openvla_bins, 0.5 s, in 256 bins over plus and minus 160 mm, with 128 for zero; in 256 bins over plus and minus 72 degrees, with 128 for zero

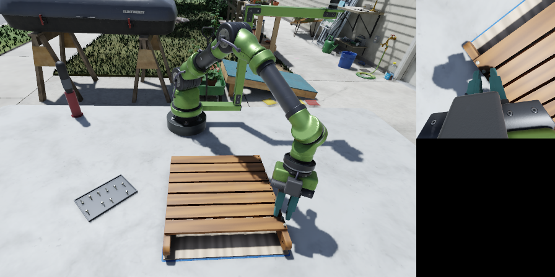R 189 185 574, -14 91 38, -93 -25 27, 18. Camera 551, 5 -80 -60

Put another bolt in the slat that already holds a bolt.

128 128 128 128 128 128 29
